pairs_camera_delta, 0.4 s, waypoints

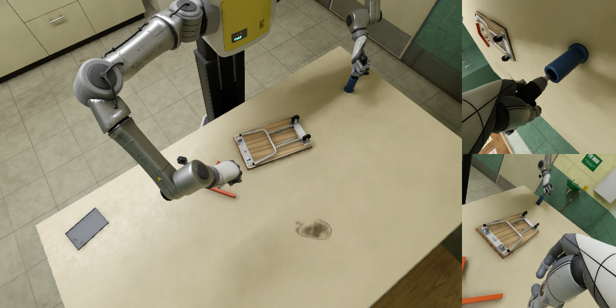R -13 91 971, 4 47 88, 83 -51 24, 2, tips 17 37 123, 19 64 124, 7 47 80, -11 44 72. L 639 -381 1276, 73 68 -10, 67 -74 -10, 0, tips 25 -82 121, 25 -90 109, 5 -63 95, -13 -54 87. Base. Camera 1894, -5 -47 -88

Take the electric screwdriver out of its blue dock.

R: grip=-1 thumb thumb_x=+0 thumb_y=+0 thumb_z=+0 index index_x=+0 index_y=+0 index_z=+0 middle middle_x=+0 middle_y=+0 middle_z=+0 ring ring_x=+0 ring_y=+0 ring_z=+0 | L: position x=-2 y=-24 z=-43 rotation rx=+0.0 ry=-0.1 rz=+0.1 thumb thumb_x=+3 thumb_y=-14 thumb_z=-11 index index_x=-1 index_y=+9 index_z=-2 middle middle_x=+0 middle_y=+2 middle_z=-3 ring ring_x=+0 ring_y=+1 ring_z=-3
